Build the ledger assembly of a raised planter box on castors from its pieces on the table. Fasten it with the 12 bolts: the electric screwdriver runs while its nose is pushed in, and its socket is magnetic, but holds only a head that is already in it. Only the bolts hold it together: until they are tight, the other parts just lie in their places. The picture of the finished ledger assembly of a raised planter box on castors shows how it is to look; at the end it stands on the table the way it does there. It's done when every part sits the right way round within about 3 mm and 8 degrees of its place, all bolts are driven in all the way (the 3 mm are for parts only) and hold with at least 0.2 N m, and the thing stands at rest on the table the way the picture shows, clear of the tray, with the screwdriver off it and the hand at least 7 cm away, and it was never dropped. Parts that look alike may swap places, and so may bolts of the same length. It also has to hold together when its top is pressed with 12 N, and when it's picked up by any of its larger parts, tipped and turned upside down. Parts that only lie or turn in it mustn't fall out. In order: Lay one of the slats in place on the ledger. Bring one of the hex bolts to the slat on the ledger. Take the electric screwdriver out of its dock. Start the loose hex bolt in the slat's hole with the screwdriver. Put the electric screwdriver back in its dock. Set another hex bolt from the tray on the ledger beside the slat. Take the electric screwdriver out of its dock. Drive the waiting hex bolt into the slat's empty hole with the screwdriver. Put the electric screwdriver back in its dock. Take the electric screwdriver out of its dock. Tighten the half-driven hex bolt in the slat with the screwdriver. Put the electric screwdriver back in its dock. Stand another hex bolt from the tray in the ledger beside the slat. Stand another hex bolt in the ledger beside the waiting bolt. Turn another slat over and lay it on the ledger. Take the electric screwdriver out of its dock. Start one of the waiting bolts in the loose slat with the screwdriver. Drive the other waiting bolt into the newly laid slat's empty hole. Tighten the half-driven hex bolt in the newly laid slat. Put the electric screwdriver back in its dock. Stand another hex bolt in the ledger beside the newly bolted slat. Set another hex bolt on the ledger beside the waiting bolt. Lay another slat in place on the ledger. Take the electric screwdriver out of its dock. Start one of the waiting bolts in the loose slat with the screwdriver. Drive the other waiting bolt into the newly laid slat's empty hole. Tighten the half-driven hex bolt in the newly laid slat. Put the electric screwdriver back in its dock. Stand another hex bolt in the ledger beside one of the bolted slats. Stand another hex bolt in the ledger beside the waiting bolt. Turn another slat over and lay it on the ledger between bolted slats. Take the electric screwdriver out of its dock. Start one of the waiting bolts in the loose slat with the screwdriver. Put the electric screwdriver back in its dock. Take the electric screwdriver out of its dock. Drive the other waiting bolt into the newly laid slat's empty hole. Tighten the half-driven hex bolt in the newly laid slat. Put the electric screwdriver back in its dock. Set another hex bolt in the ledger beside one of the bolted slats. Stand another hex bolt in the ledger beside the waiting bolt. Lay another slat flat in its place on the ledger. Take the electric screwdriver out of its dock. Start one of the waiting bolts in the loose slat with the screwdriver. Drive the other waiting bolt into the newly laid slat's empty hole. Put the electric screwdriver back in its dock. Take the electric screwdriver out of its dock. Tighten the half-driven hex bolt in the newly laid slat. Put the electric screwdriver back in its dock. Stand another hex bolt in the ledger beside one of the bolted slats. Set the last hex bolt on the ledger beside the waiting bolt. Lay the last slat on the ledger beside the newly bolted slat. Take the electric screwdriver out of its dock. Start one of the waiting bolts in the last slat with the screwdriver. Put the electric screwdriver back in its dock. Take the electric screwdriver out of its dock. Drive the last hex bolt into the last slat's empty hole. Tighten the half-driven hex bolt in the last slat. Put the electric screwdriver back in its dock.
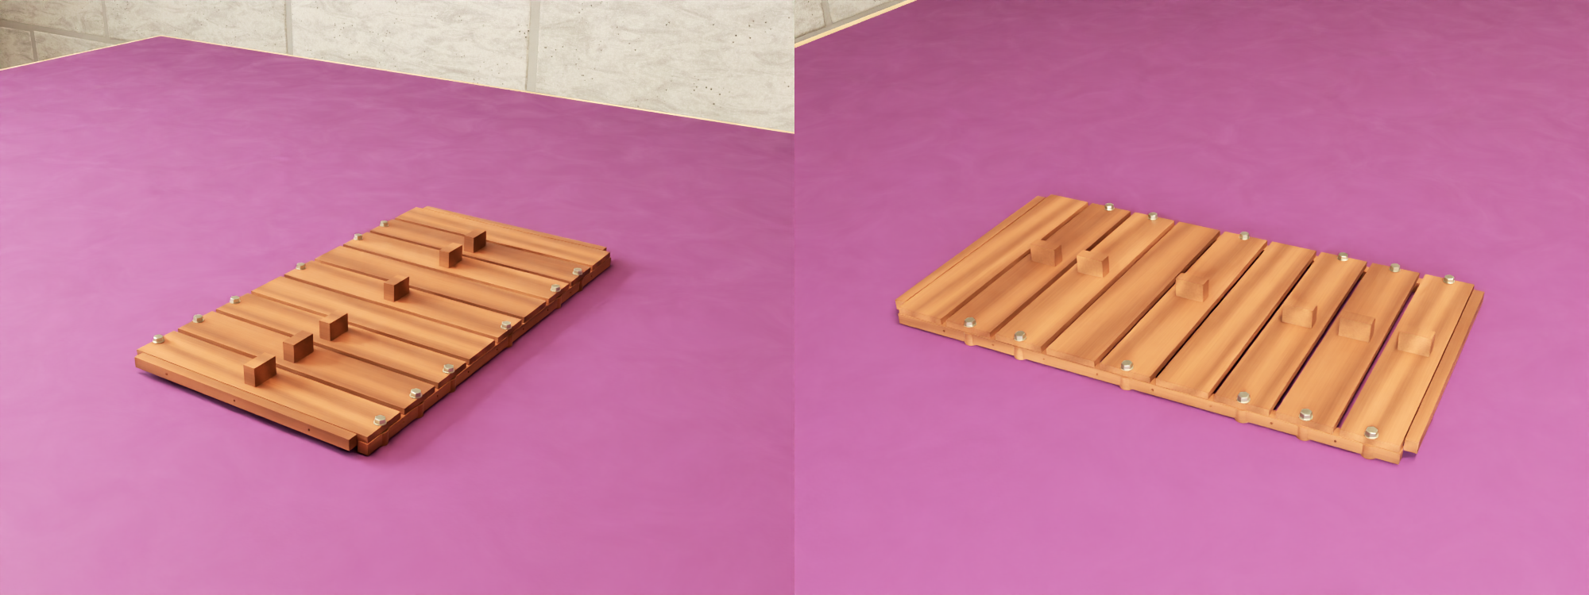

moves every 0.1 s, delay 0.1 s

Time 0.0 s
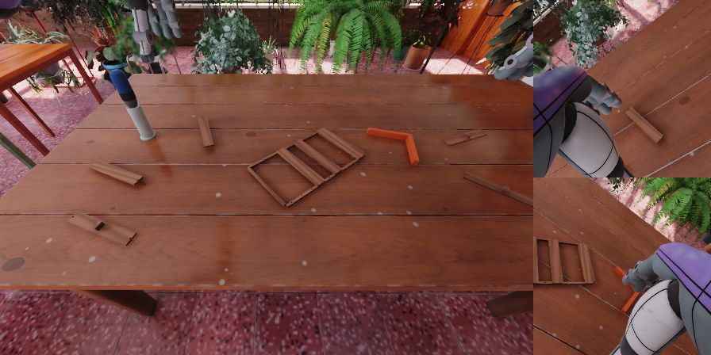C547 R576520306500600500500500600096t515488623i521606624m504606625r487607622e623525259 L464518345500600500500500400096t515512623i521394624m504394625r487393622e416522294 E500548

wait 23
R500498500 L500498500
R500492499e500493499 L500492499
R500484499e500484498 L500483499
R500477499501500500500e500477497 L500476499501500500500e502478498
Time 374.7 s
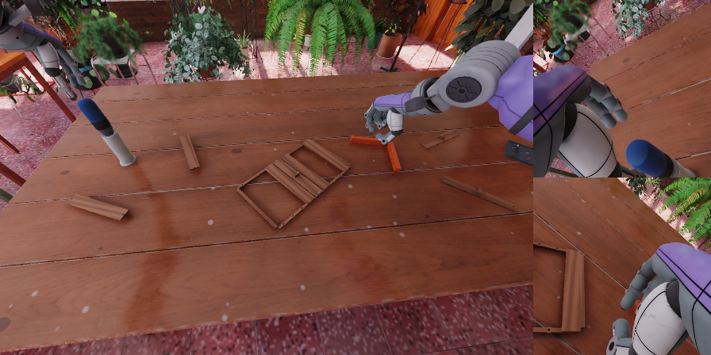C550 R570579357500600501475499597005t517533607i518561608m507544574r490540566e619525272 L393554371502600499536499407058t515490624i521417625m504417625r487416622e406539282 E495550

R536508499501518499500
R535508498501518499500
R533507498501518499500
R534508499501518499500
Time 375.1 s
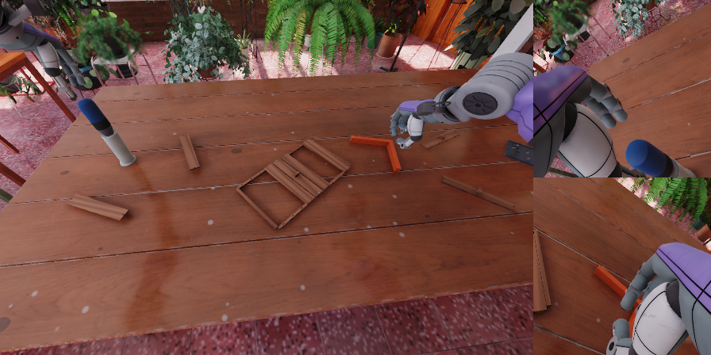C550 R586582357501600502504498600005t517533607i518561608m507544574r490540566e622526267 L393554371502600499536499407058t515490624i521417625m504417625r487416622e406539282 E495550

R535508499501518499500
R534508499501518499500
R535508499501518499500
R536508499501518500500
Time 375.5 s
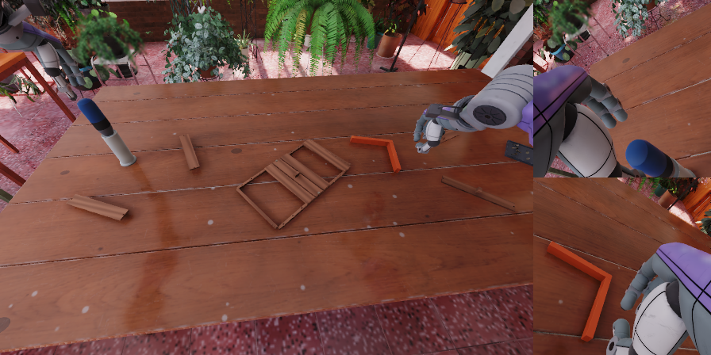C550 R601585356503600503530496595005t517533607i518561608m507544574r490540566e624527263 L393554371502600499536499407058t515490624i521417625m504417625r487416622e406539282 E495550

R536508499501518500500e501498498
R535508499501518499500
R533507500502518499500
R533508500501518499500
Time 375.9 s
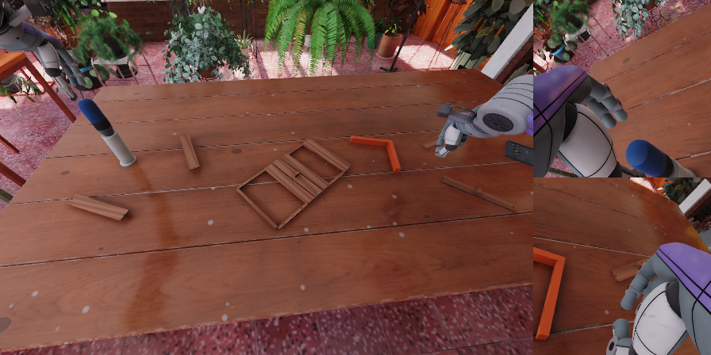C550 R616589356504600504554495584005t517533607i518561608m507544574r490540566e624527263 L393554371502600499536499407058t515490624i521417625m504417625r487416622e406539282 E495550

R533507500501518499500
R533508500501517499500
R534508499501517499500
R533509499501517499500
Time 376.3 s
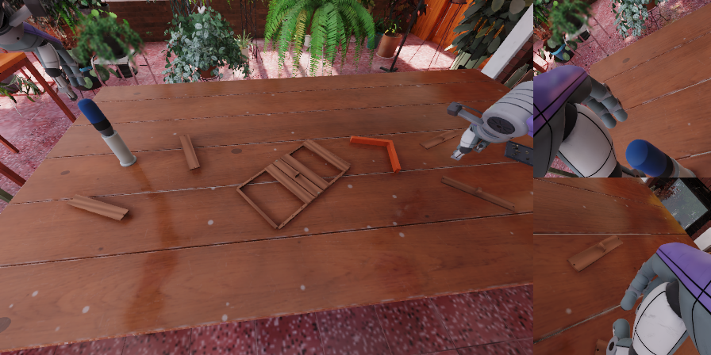C550 R629592356505600504572493569005t517533607i518561608m507544574r490540566e623528264 L393554371502600499536499407058t515490624i521417625m504417625r487416622e406539282 E495550

R531508501501517499500
R526506501501514499500
R518504500501510499500
R511502499501506499500
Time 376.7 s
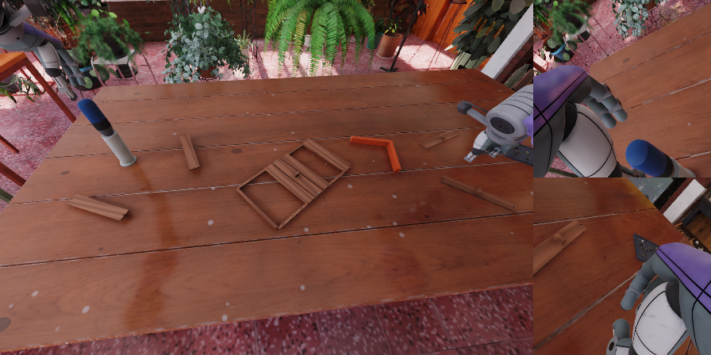C550 R642595356507600504586492550005t517533607i518561608m507544574r490540566e621530268 L393554371502600499536499407058t515490624i521417625m504417625r487416622e406539282 E495550

hold
R501500500
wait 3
B500498500
B500494500
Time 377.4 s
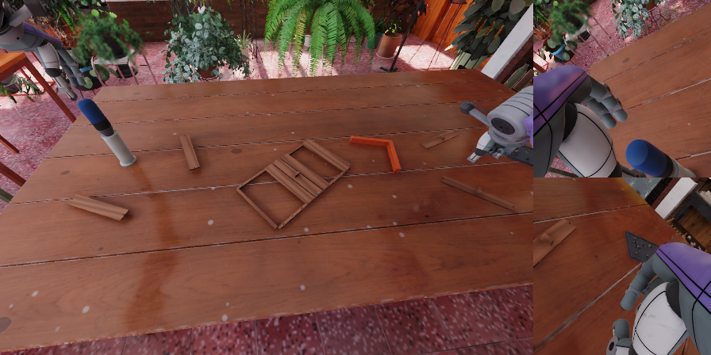C550 R645596356508600504589491545005t517533607i518561608m507544574r490540566e621531269 L393554371502600499536499407058t515490624i521417625m504417625r487416622e406539282 E495550

B500490500
B500487501
B500484501
B500480501
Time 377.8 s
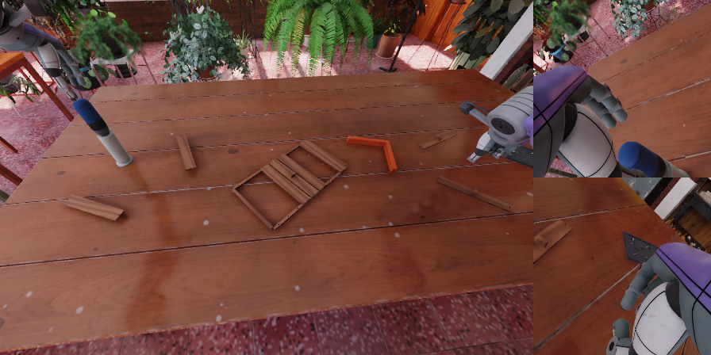C550 R645596356508600504589491545005t517533607i518561608m507544574r490540566e621531269 L393554371502600499536499407058t515490624i521417625m504417625r487416622e406539282 E495550

B499477501
B499474501
B500472501
B500469501
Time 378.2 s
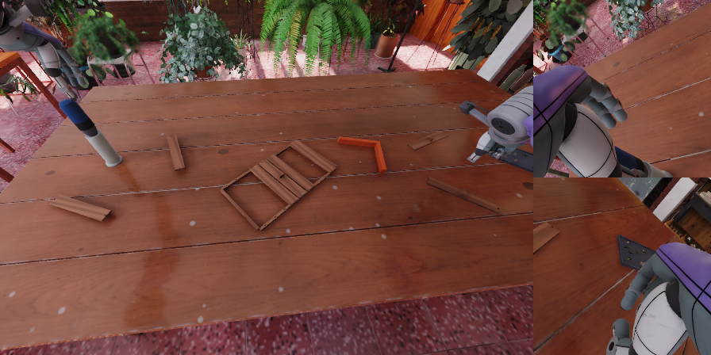C550 R645596356508600504589491545005t517533607i518561608m507544574r490540566e622531269 L393554371502600499536499407058t515490624i521417625m504417625r487416622e408539282 E495550

B500467501
B499465501
B499463501
B499463502
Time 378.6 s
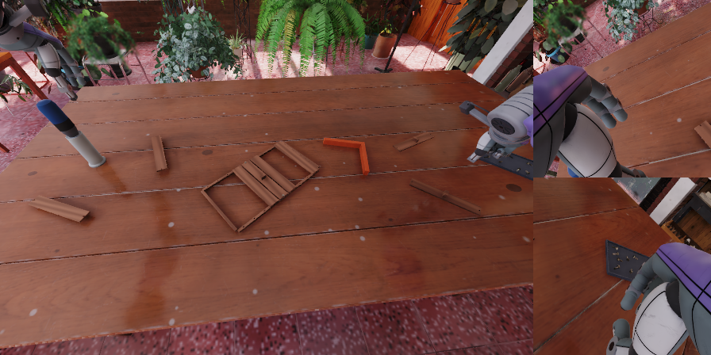C550 R645596356508600504589491545005t517533607i518561608m507544574r490540566e623531269 L393554371502600499536499407058t515490624i521417625m504417625r487416622e408539282 E495550

B500461502
B500461501
B500461501
B499461502
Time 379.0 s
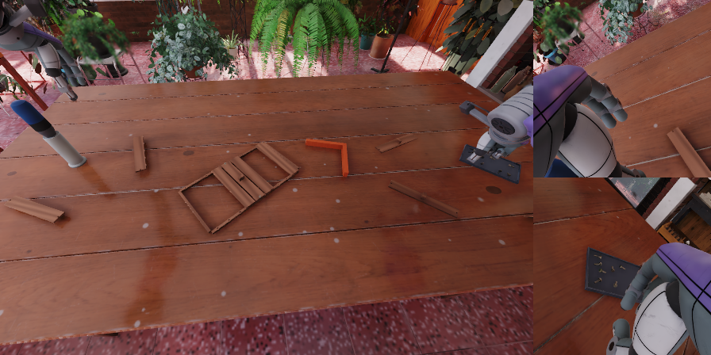C550 R645596356508600504589491545005t517533607i518561608m507544574r490540566e621531269 L393554371502600499536499407058t515490624i521417625m504417625r487416622e406539282 E495550

B499461502
B499461501
B500463501
B500465501
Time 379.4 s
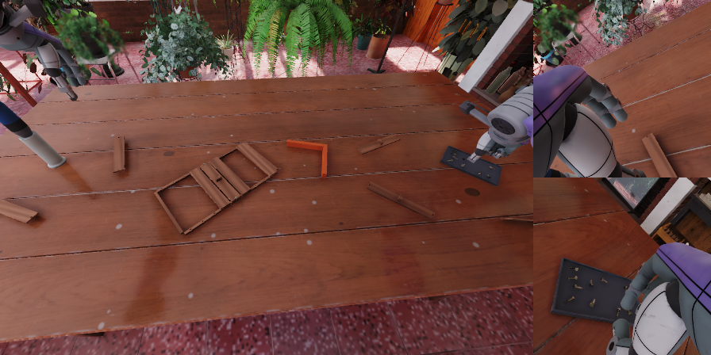C550 R645596356508600504589491545005t517533607i518561608m507544574r490540566e621531269 L393554371502600499536499407058t515490624i521417625m504417625r487416622e406539282 E495550

B500466502
B499468501
B499471501
B500473501
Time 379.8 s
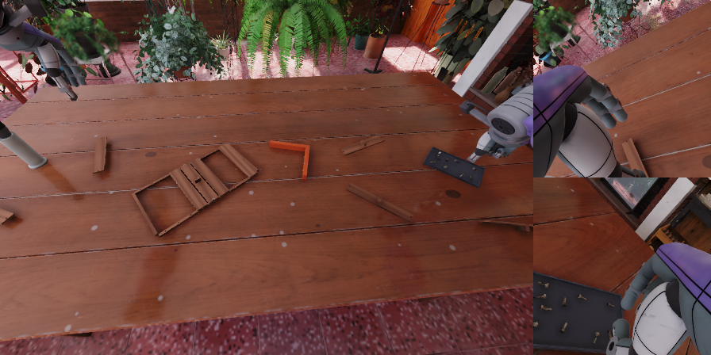C550 R645596356508600504589491545005t517533607i518561608m507544574r490540566e620531269 L393554371502600499536499407058t515490624i521417625m504417625r487416622e406539282 E495550

B500476501
B500478501
B500482501
B500485501
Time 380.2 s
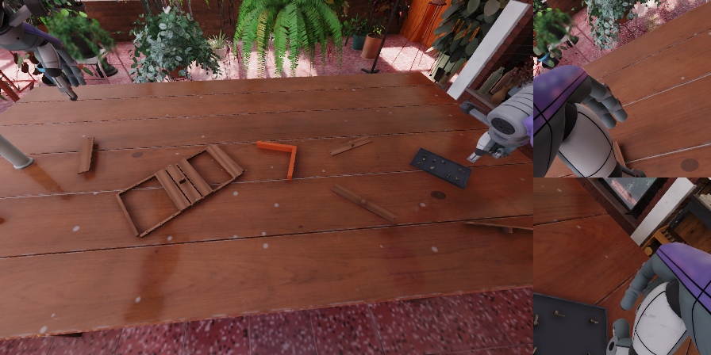C550 R645596356508600504589491545005t517533607i518561608m507544574r490540566e620531269 L393554371502600499536499407058t515490624i521417625m504417625r487416622e406539282 E495550

B500489500
B500492500
hold
hold
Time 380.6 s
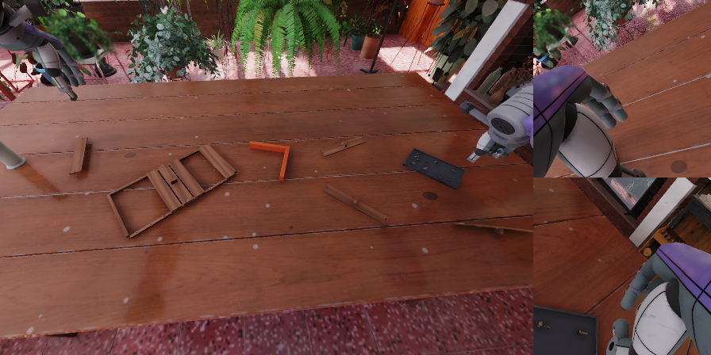C550 R645596356508600504589491545005t517533607i518561608m507544574r490540566e620531269 L393554371502600499536499407058t515490624i521417625m504417625r487416622e406539282 E495550

hold
hold
hold
hold
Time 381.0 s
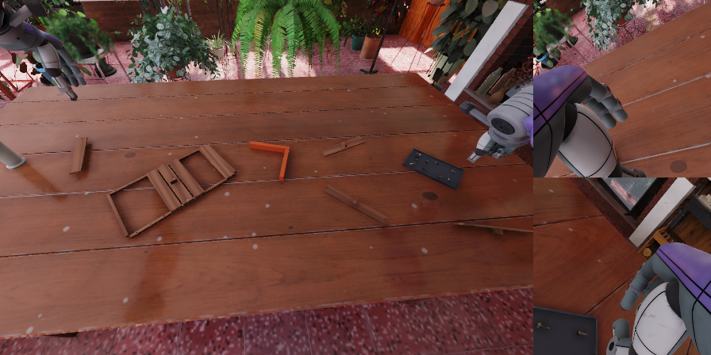C550 R645596356508600504589491545005t517533607i518561608m507544574r490540566e621531269 L393554371502600499536499407058t515490624i521417625m504417625r487416622e406539282 E495550

hold
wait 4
E497500
E479500
E453500
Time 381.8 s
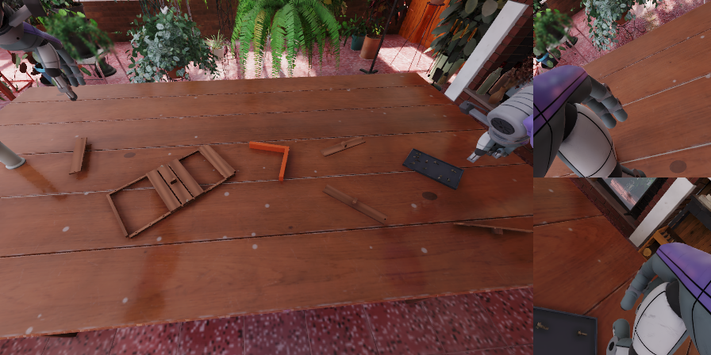C550 R645596356508600504589491545005t517533607i518561608m507544574r490540566e621531269 L392554371502600499536499407058t515490624i521417625m504417625r487416622e406539282 E495550

E432500
E432500
E452500
hold
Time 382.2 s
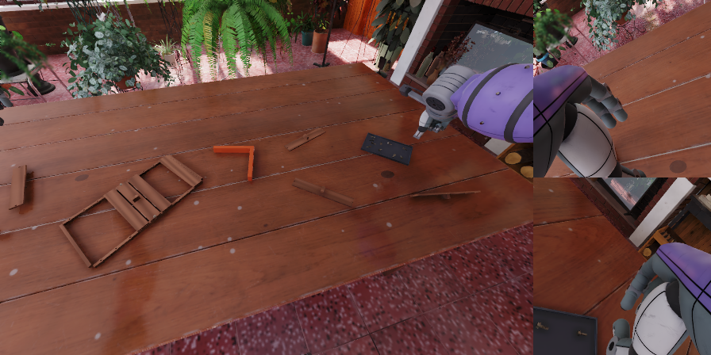C550 R614596385507600506576491564005t517533607i518561608m507544574r490540566e610531295 L365554342502600500556499417058t515490624i521417625m504417625r487416622e398539259 E482550

hold
hold
hold
hold
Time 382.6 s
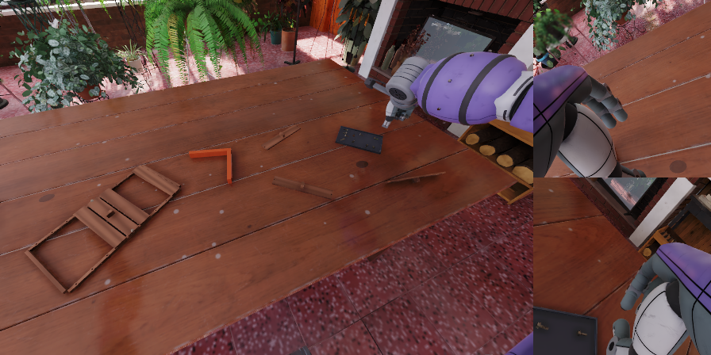C550 R600596394506600507570491571005t517533607i518561608m507544574r490540566e604531304 L356554329502600500564499423058t515490624i521417625m504417625r487416622e396539249 E477550

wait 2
R500496500
R500492500
R501501500
R501517500
R502528500
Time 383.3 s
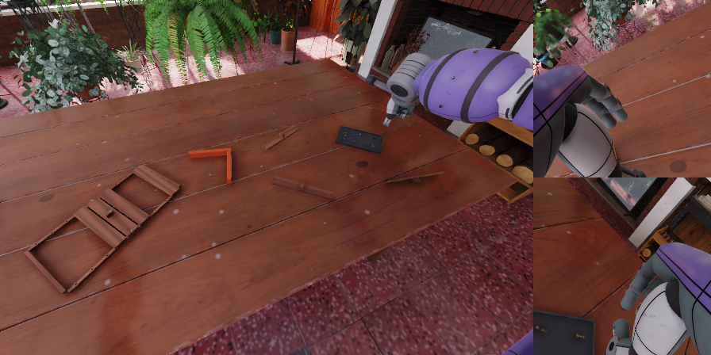C550 R600595394506600507570491571005t517533607i518561608m507544574r490540566e604531304 L356554329502600500564499423058t515490624i521417625m504417625r487416622e396539249 E477550

R503531501500501500500
R503526501
R501518500
R501510500
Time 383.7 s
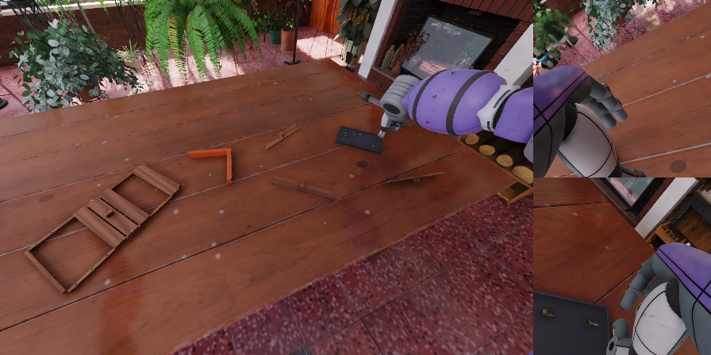C550 R601606395506600506571491570005t517533607i518561608m507544574r490540566e601535306 L356554329502600500564499423058t515490624i521417625m504417625r487416622e396539249 E477550

R500504500
hold
hold
R500500500
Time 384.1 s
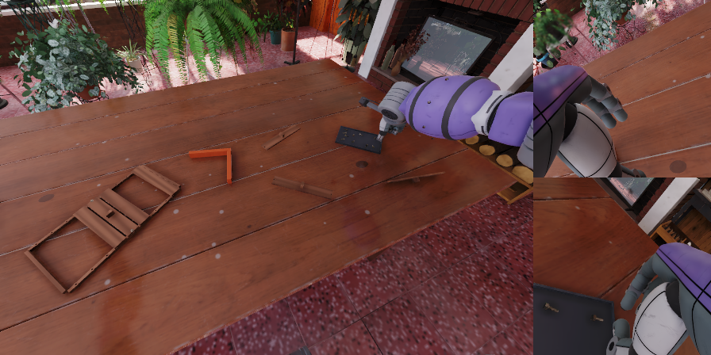C550 R601609395506600507571491570005t517533607i518561608m507544574r490540566e601536306 L356554329502600500564499423058t515490624i521417625m504417625r487416622e396539249 E477550

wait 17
R500501500
R499502501500501500500
R497504502
R496505503500501500500
R497505503500502500500
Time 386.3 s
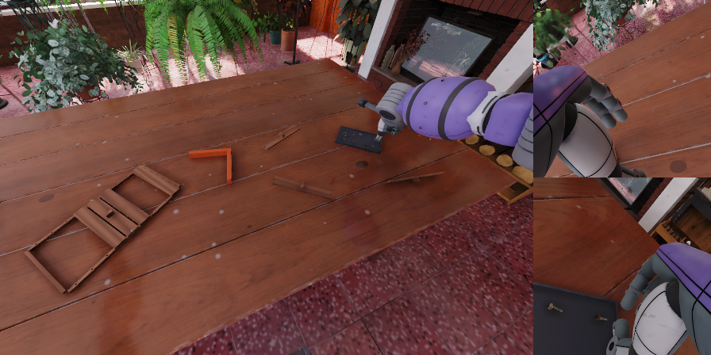C550 R600610395506600506571491569005t517533607i518561608m507544574r490540566e600536307 L356554329502600500564499423058t515490624i521417625m504417625r487416622e396539249 E477550

R497505503
R497504503500501500500
R498504503500501500500
R498505503500501500500
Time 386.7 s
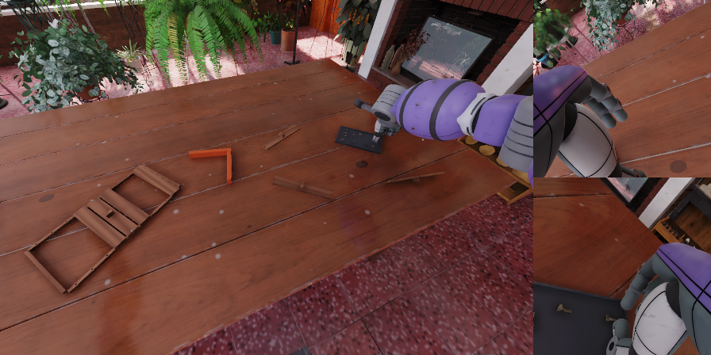C550 R599612396506600506573491568005t517533607i518561608m507544574r490540566e597538308 L356554329502600500564499423058t515490624i521417625m504417625r487416622e396539249 E477550

R499505502500501500500
R499505502500501500500
R499505501
R500506500
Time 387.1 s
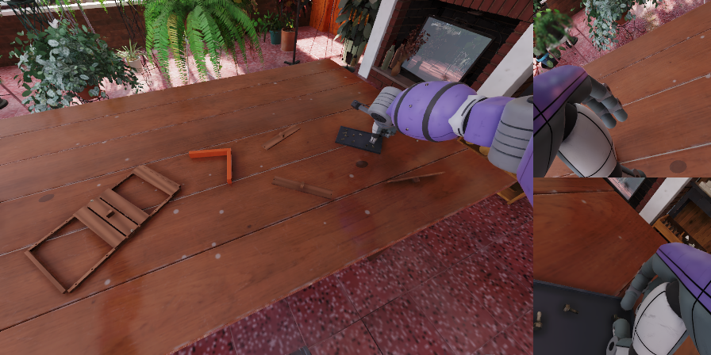C550 R598614397506600506574491567005t517533607i518561608m507544574r490540566e595539310 L356554329502600500564499423058t515490624i521417625m504417625r487416622e396539249 E477550

R501506500
R500505500
R500500500
hold
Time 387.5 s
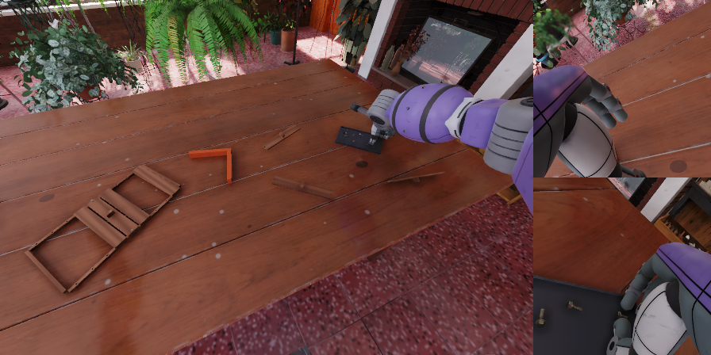C550 R598616398506600506574491567004t517533606i518561608m507544574r490540566e594540310 L356554329502600500564499423058t515490624i521417625m504417625r487416622e396539250 E477550

Rt501498501
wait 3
Rt500503501i500498500
R500502499t500502500i500497499r500500499
R501504499t500504499i501496498m500500497r500500497
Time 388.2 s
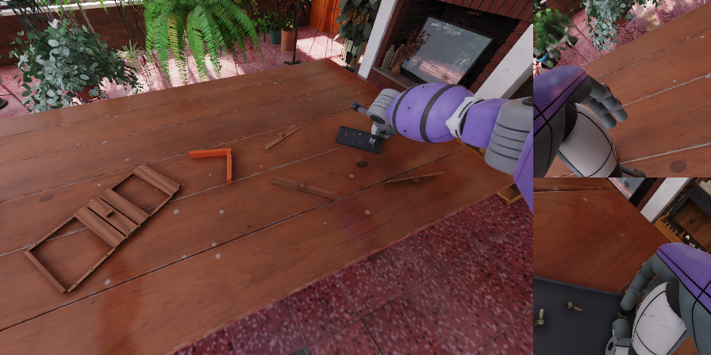C550 R598615397506600506574491567004t518533606i518560608m507544574r490540566e595540310 L356554329502600500564499423058t515490624i521417625m504417625r487416622e396539249 E477550

Rt500504498i501496498
R501503500m500500497r500500497
Ri500498499m500500497r500500497
Rt500501500i500498500m500500497
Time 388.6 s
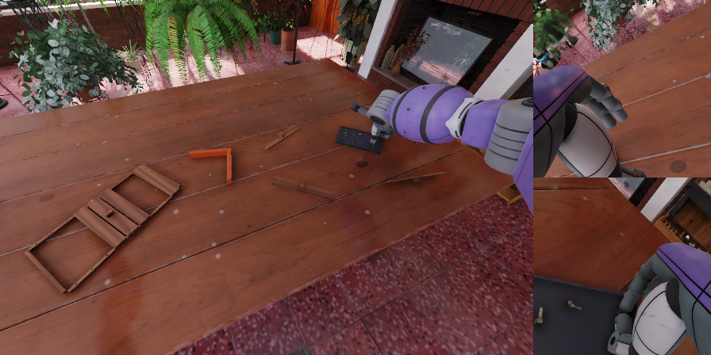C550 R599616397506600506574491567000t518538604i519556606m507544571r490540563e595540310 L356554329502600500564499423058t515490624i521417625m504417625r487416622e396539249 E477550

Rt500501500i500498500m500500497r500500497
Rt500501500i500498500m500500497r500500497
R500502500499500500500t500502500i500497500m500500497
R500500500500500500500m500500497r500501498
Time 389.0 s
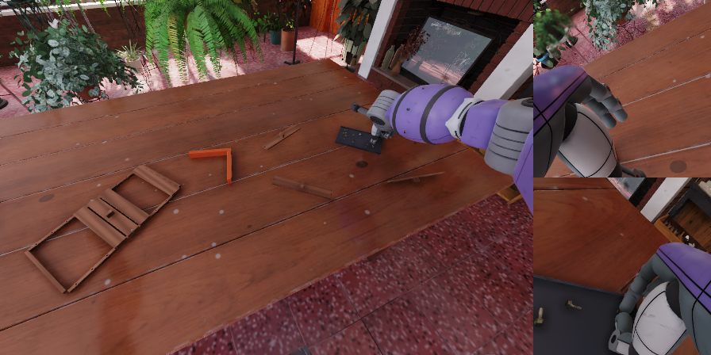C550 R599616397506600506574491567000t518539604i519555606m507544567r490540559e595540310 L356554329502600500564499423058t515490624i521417625m504417625r487416622e396539249 E477550

Rt500502500i500498500m500500497r500501498
Rt500503499i500497499m500501498
Rm500501498r500501499
hold
Rr500502499
R500502500
